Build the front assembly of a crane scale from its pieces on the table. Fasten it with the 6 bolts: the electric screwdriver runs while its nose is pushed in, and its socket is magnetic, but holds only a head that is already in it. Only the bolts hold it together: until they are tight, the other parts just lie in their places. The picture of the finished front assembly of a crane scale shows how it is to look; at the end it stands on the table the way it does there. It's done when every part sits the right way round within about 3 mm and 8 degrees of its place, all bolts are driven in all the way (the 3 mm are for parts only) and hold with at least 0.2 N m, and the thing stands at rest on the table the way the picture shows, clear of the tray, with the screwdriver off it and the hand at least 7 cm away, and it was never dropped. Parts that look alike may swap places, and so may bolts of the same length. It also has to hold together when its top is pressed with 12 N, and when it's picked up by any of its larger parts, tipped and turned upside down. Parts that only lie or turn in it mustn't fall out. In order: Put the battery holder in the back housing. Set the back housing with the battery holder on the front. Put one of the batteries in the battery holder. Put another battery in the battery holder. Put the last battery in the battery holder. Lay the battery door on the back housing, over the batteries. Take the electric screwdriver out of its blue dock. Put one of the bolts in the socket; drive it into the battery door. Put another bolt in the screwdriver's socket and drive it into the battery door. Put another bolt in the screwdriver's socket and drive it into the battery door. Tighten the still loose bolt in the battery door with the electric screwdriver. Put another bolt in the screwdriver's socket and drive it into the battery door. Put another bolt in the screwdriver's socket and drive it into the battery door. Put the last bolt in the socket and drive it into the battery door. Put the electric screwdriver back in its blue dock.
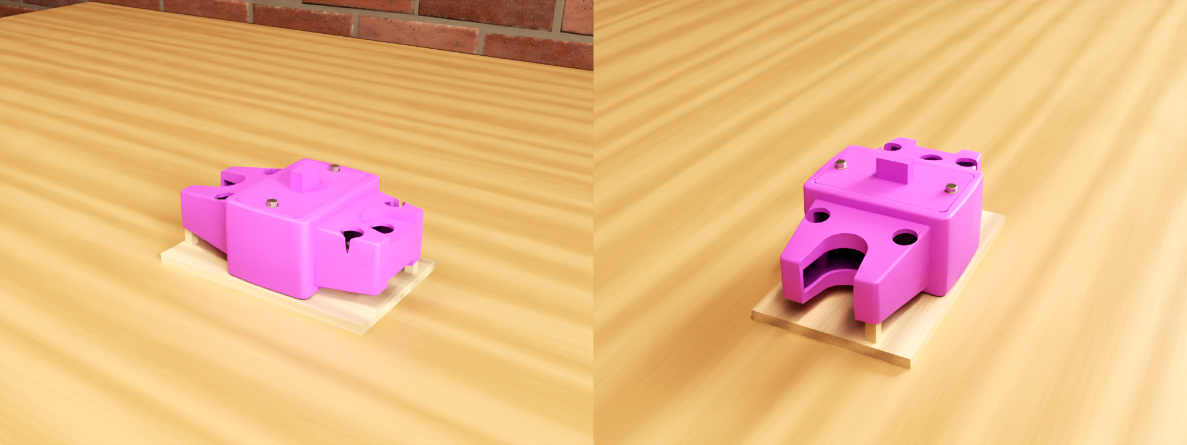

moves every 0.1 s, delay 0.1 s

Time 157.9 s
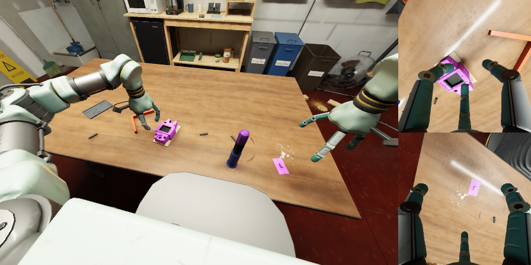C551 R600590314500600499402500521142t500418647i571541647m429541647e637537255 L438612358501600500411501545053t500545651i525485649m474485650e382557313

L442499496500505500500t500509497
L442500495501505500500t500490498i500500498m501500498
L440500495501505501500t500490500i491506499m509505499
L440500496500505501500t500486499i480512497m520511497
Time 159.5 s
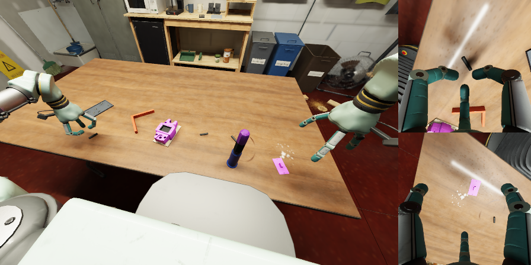C551 R600590314500600499402500521142t500418647i571541647m429541647e637537255 L362623355500600500423500564026t500523633i518490632m482490632e363555285

L501504499t500492495i488507492m512507492
Lt500490495i487507492m513507492
Lt500501503i505498504m495497504
hold
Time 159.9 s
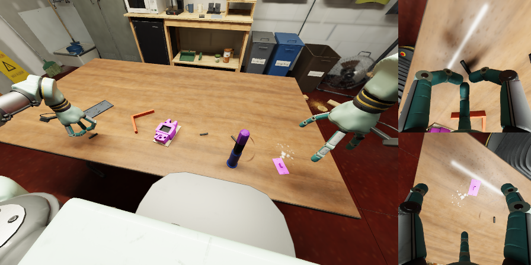C551 R600590314500600499402500521142t500418647i571541647m429541647e637537255 L361626355500600500423500564006t500515628i508495626m492496626e363556285

Lt500506504
Li504497502m495497502
hold
hold
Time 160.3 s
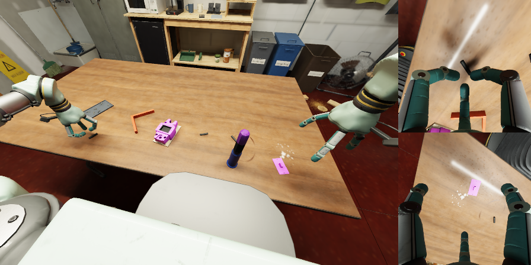C551 R600590314500600499402500521142t500418647i571541647m429541647e637537255 L361626355500600500423500564023t500520632i517490633m483490633e363556285

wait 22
L500498499500502500500
L501498499500508500500
L501498499500517500500
L501499499501531500500
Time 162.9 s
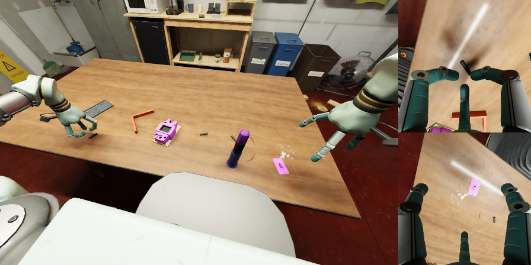C551 R600590314500600499402500521142t500418647i571541647m429541647e637537255 L361626355500600500426500567024t500520632i517490633m483490633e363556285

L500500500501543500500
L499500499500551500500
L499500499500555501500
L500500499500557500500
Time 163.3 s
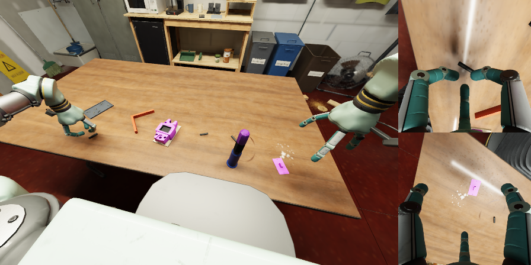C551 R600590314500600499402500521142t500418647i571541647m429541647e637537255 L361626355500600500466500594024t500520632i517490633m483490633e363556285

L500500500501558500500
L500500500501558500500
L499500499501558500500
L499500499500558500500
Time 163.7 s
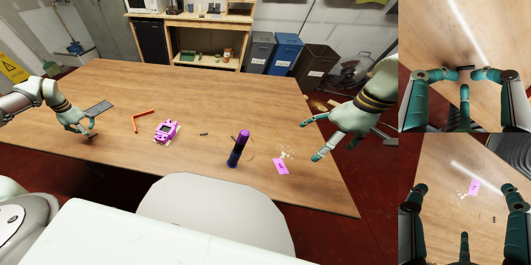C551 R600590314500600499402500521142t500418647i571541647m429541647e637537255 L361627355500600500538499593024t500520632i517490633m483490633e363556285

L499501499500558500500e502497505
L499501500500558500500
L499500500500558500500
L499500500500557500500
